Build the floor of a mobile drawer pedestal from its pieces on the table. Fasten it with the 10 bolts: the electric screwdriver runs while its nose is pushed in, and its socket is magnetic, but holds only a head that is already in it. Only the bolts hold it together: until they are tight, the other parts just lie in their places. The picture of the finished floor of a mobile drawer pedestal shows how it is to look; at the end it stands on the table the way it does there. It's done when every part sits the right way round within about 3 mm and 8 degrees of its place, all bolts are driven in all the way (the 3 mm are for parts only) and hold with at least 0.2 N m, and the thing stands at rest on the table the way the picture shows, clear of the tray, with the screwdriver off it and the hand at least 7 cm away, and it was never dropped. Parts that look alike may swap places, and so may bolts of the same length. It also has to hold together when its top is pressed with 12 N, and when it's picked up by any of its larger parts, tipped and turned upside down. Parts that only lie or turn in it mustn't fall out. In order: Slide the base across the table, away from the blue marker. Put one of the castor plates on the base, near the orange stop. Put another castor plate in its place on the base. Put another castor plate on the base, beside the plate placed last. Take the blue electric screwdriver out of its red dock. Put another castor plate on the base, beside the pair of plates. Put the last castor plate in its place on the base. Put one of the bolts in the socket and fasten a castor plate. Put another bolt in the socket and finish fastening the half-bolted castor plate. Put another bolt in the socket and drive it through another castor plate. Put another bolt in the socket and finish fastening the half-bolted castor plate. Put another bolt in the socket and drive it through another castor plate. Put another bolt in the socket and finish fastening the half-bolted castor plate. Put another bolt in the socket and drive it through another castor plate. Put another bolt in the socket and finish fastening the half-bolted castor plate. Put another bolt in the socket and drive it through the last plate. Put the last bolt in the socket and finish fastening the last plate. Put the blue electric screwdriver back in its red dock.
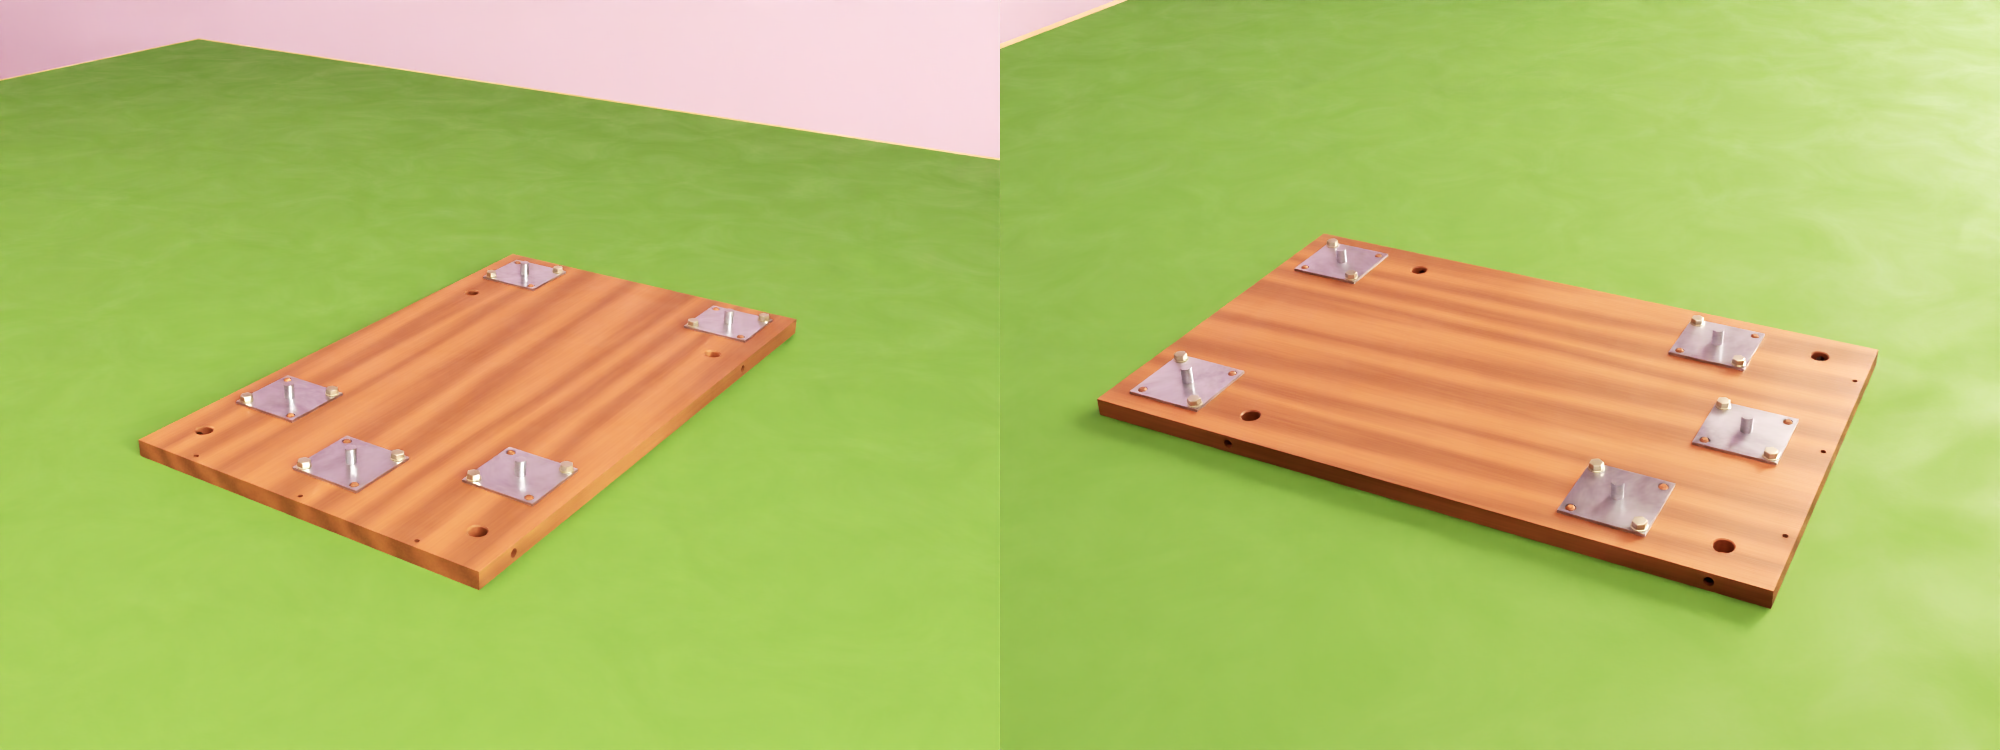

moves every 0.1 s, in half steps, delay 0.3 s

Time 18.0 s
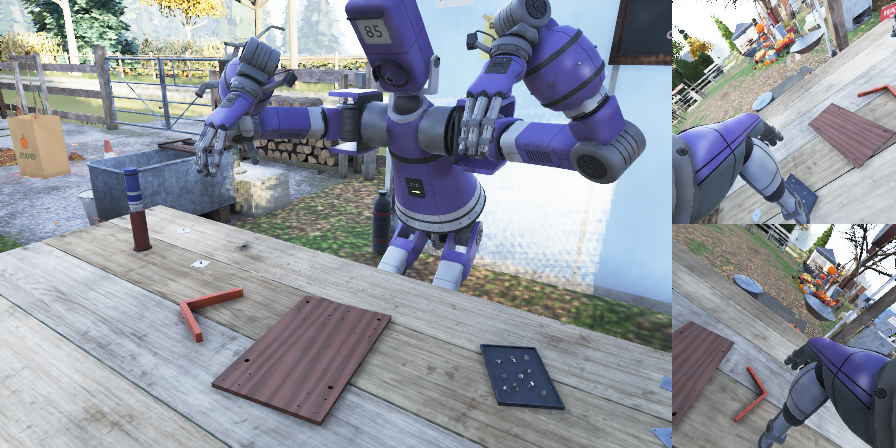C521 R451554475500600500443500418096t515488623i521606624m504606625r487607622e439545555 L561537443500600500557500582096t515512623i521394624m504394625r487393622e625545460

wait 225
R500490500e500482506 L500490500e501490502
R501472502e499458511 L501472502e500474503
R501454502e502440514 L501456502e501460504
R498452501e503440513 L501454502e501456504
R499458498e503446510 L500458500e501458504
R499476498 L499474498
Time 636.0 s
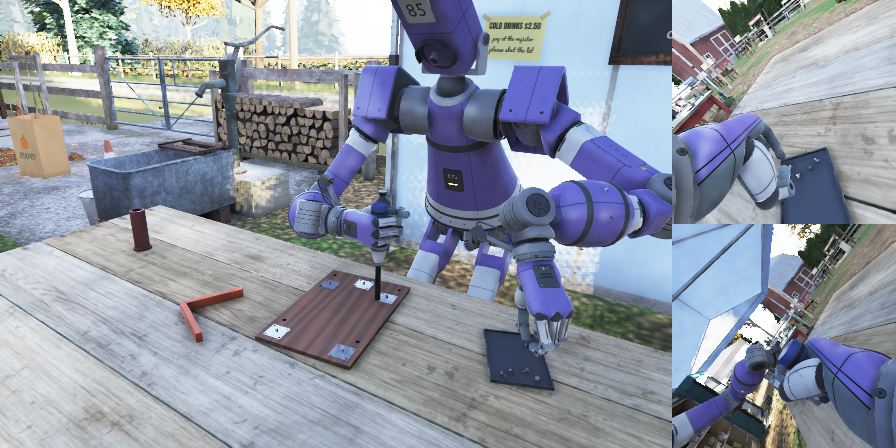C521 R538581466600497509509499400000t535564603i520538567m506537567r491534562e490601558 L580614408500600500491500600004t517467606i518439608m506456574r490460566e651568451

hold
hold
hold
Re558534490
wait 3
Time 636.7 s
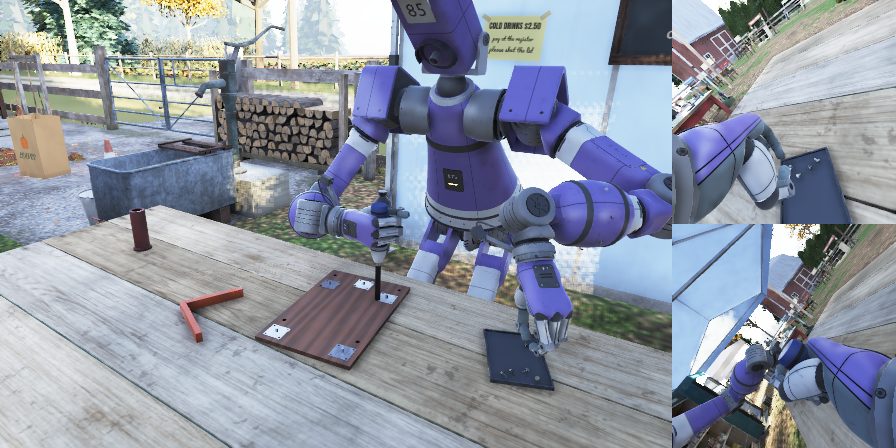C521 R538581466600497509509499400000t535564603i520538567m506537567r491534562e490602558 L580614408500600500491500600004t517467606i518439608m506456574r490460566e651568451

hold
hold
Ri500507491
hold
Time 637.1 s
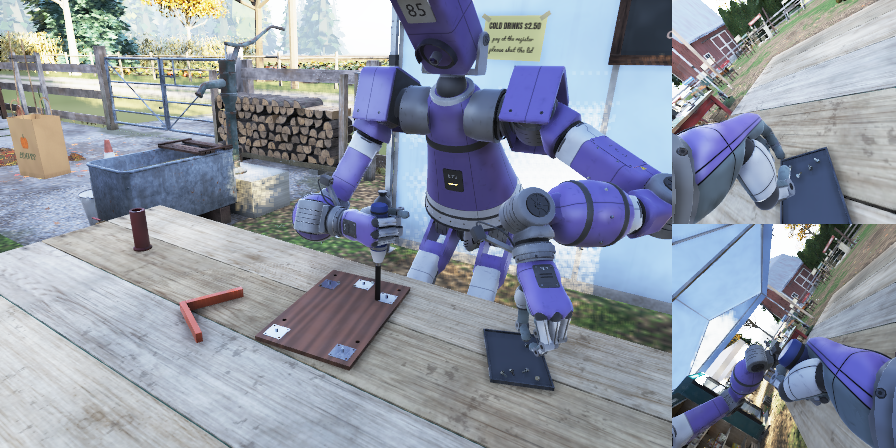C521 R538581466600497509509499400000t535564603i520538568m506537567r491534562e496605557 L580614408500600500491500600004t517467606i518439608m506456574r490460566e651568451

hold
hold
hold
hold
Rr498510492
Rm499507491
hold
hold
Rm500507491r499510492
hold
hold
hold
Ri501507490
hold
hold
hold
hold
Rr499510492
hold
hold
hold
hold
hold
hold
Rr500510491
hold
hold
hold
hold
hold
Rr499510491
hold
hold
Rr498510492
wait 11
Rr499510491
Rm500507490
hold
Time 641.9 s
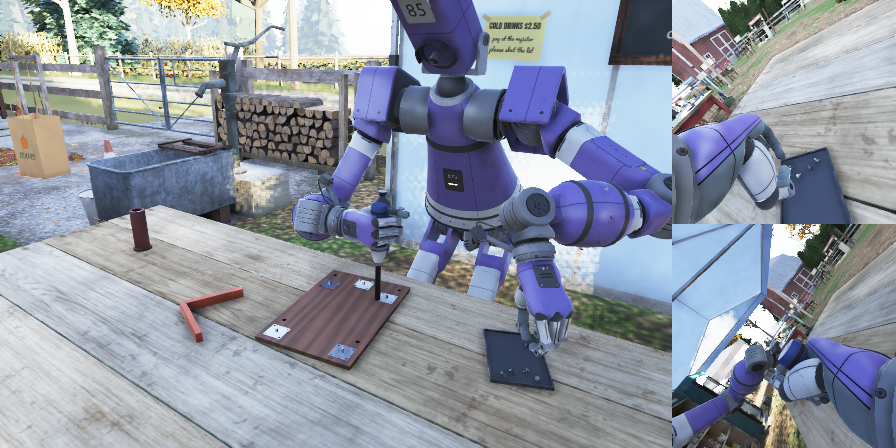C521 R538581466600497509509499400000t535564603i520538568m505537567r490534562e496605557 L580614408500600500491500600004t517467606i518439608m506456574r490460566e651568451

hold
hold
hold
hold
Rm499507491
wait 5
Rm500507491r500510492
hold
hold
Rr499510492
hold
hold
R500512497501500501500 L499502499
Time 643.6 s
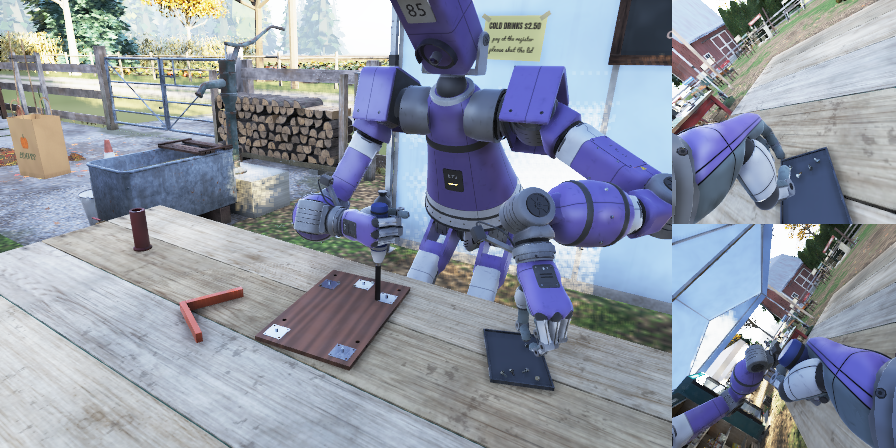C521 R538581466600497509509499400000t535564603i520538568m506537567r491534562e497605557 L580614408500600500491500600004t517467606i518439608m506456574r490460566e651568451

R510510493504500507500 L499506499500498500500
R520512489509500514500 L499514499499496499500
R532518482511500523500 L499528499496492499500
R545524477514500531500 L499540501493490499500
R549528476517500537500m500507492r498510492 L499546501493490499500
R544528479516500532500 L499542499496492499500
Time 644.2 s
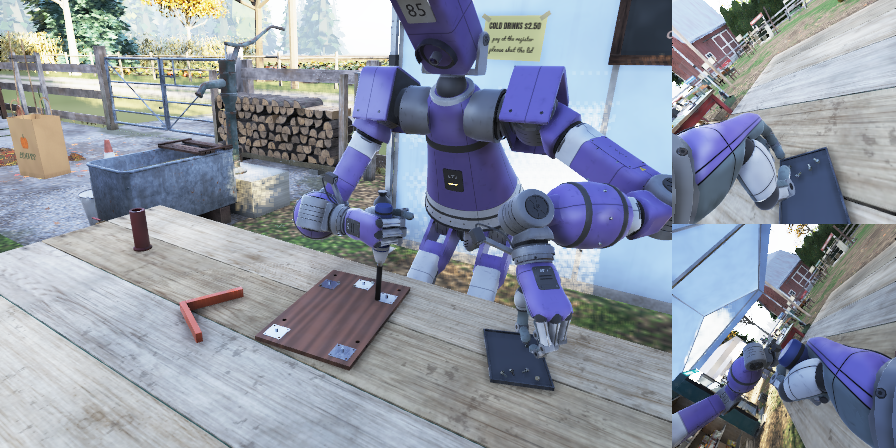C521 R540581465600501509509501400000t535564603i520538568m505537567r491534562e495605556 L580614408500600500490500599004t517467606i518439608m506456574r490460566e651569451

R535526482513502527500 L499534499
R527518484509502520500 L499522499497498500500
R518504490 L499514499
R511492494r499510492 L500510500500500500500
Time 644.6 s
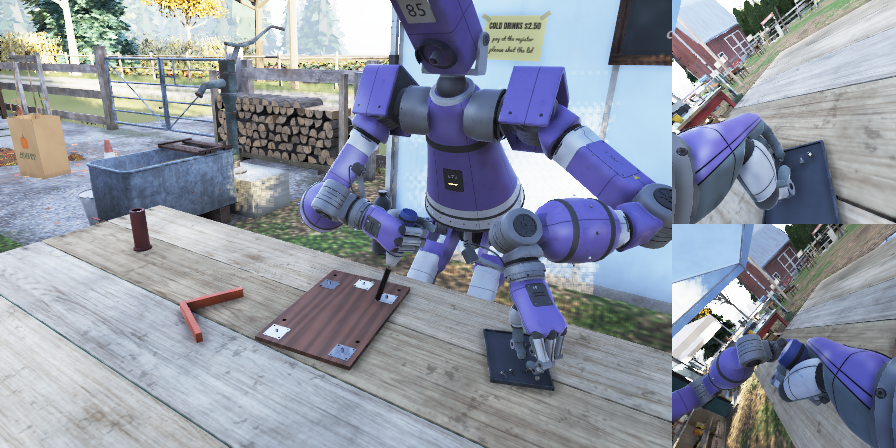C521 R550586461596524511507515401000t535564603i520538568m506537567r490534562e491600549 L579623408501600496483504598004t517467606i518439608m506456574r490460566e648574453

R506478497497500497500
R504472499497500494500
L500502500
Lt501501501
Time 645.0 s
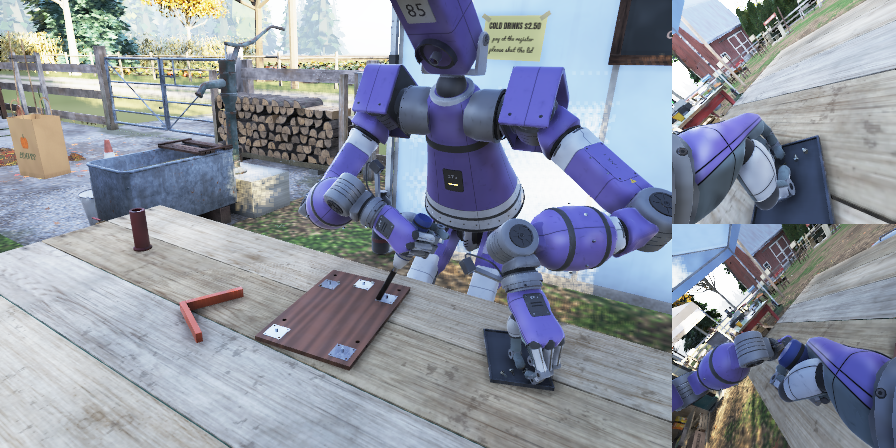C521 R554588458594532511505519402000t535564603i520538568m505537567r490534562e491599544 L579627407501600495482505598004t517467606i518439608m506456574r490460566e648576453

hold
hold
R500498500r500510492
Lt500502501
hold
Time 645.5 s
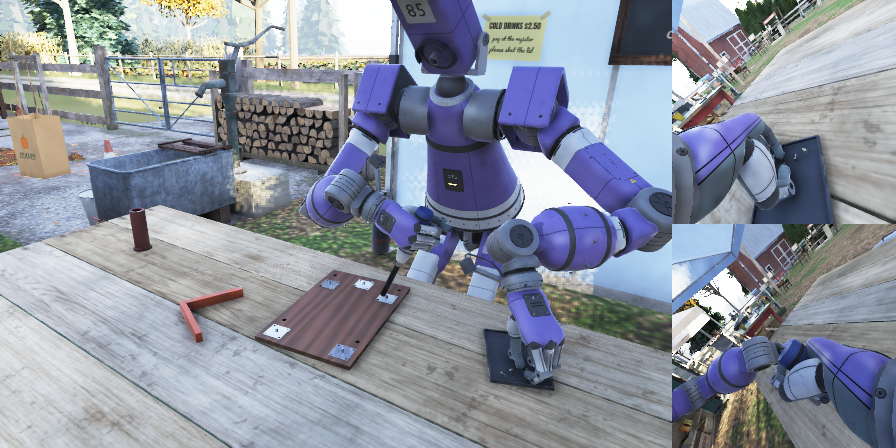C521 R555584458595529511505518402000t535564603i520538568m505537567r491534562e491599544 L579627407501600495482505598004t518467606i518439608m506456574r490460566e648576453

L500504500
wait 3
Lt500500501i500501500
Lt500499500i500502499
Rr499510492 Lt501497499i501504498m500500498r500500498
Lt501496499m500500497r500500497
Lt500498499i500502499m500500497
Lt500498500i500502500m500500497r500500497
L500502500m500500497r500500497
Rm499507491 L500504500t500499500m500500497
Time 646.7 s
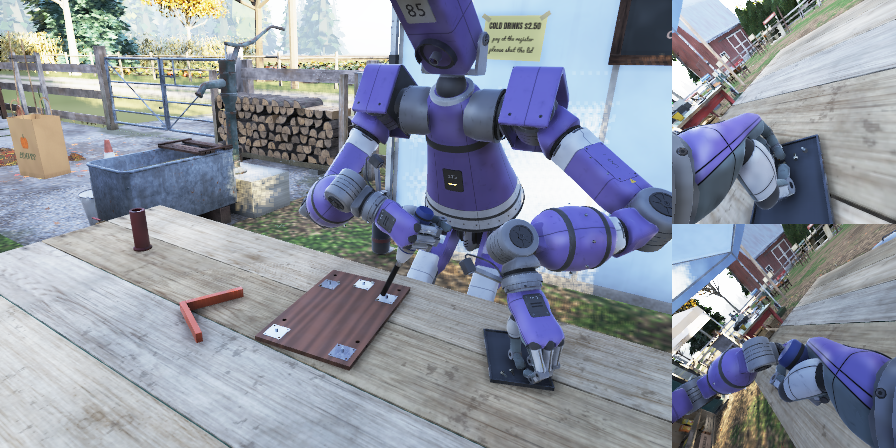C521 R555584458595529511505518402000t535564603i520538568m505537567r491534562e491599544 L579627408501600495482505598001t518465605i519442607m506456573r490460565e648576453

Lt500498500i500502500m500500497r500499497
Lm500500497
Rm500507491 Lm500500497r500499498
Lt500499500i500501500r500499498
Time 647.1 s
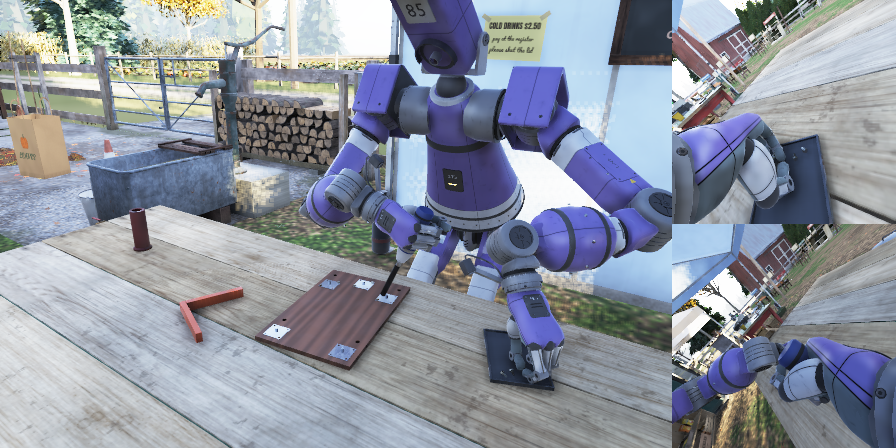C521 R555584458595529511505518402000t535564603i520538568m505537567r491534562e491599544 L579627407501600495482505598000t518463604i519444606m507456568r490460561e648576453

Lt500499500i500501500m500499498
hold
Lt500499500i500501500
hold
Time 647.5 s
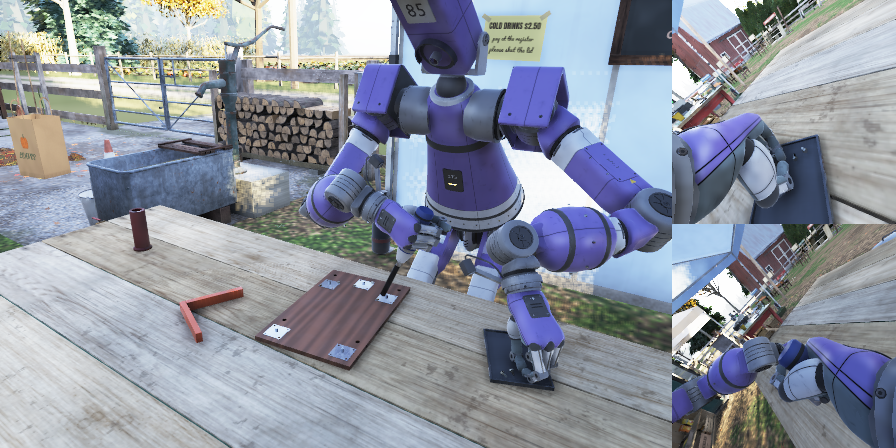C521 R555584458595529511505518402000t535564603i520538568m505537567r491534562e491599544 L579627407501600495482505598000t518461604i519446606m507456565r490458558e648576453

Lt500499500
hold
Li500502500
hold
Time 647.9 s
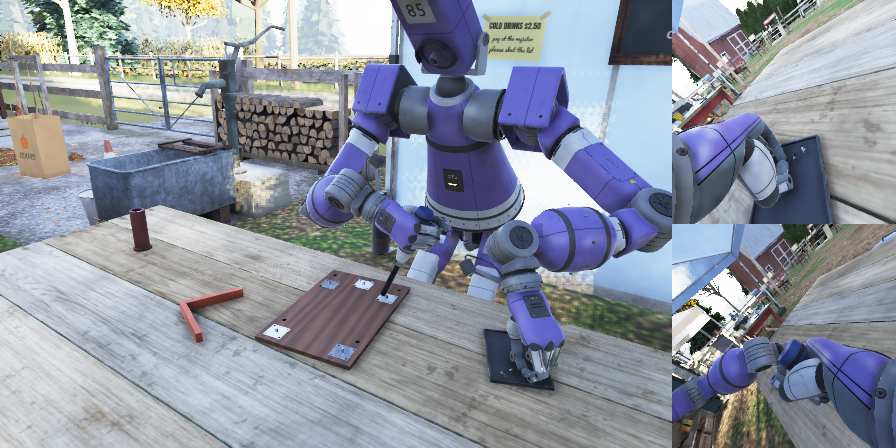C521 R555584458595529511505518402000t535564603i520538568m505537567r491534562e491599544 L579627407501600495482505598000t518460604i519446606m507455564r490458557e648576453

hold
R499500499500500503500m501507491 Lt500499500e476602569
hold
L513508501501496499500t500498500
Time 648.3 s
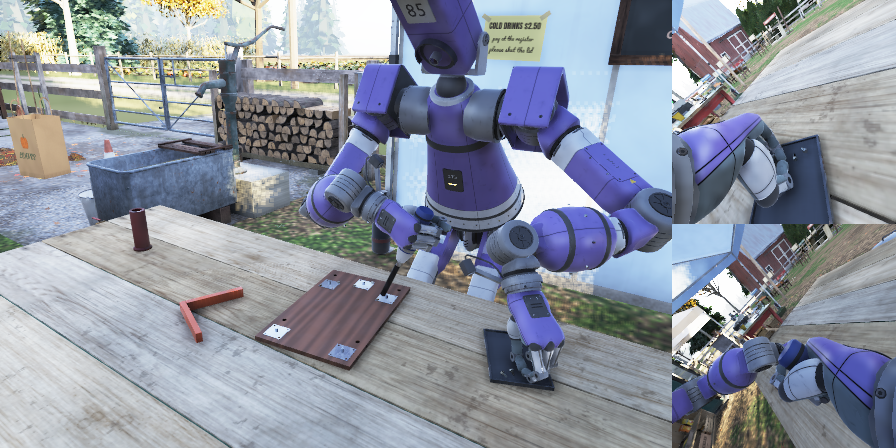C521 R555584458595529511505518402000t535564603i520538568m505537567r491534562e491599544 L579627407501600495482505598000t518460604i519446606m507455564r490458557e648576453

hold
Rm500507491
Li500502500
hold
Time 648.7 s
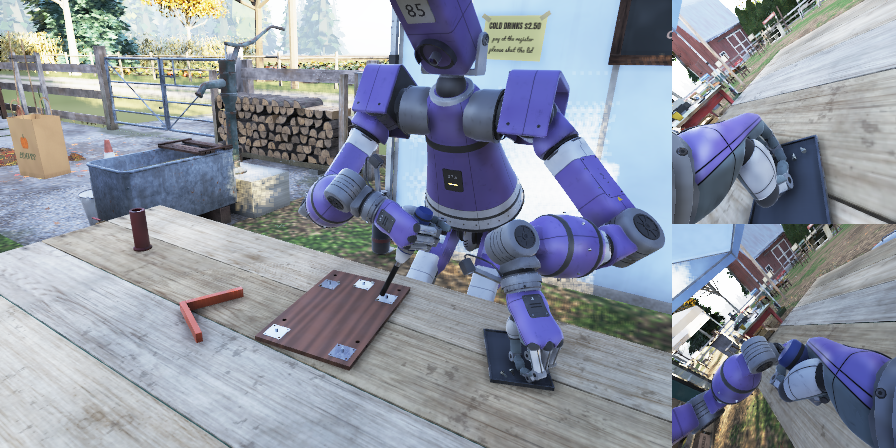C521 R555585458595530510505518402000t535564603i520538568m506537567r491534562e491599543 L579627408501600495482505598000t518460604i519447606m507455564r490458557e645588462

hold
hold
hold
hold
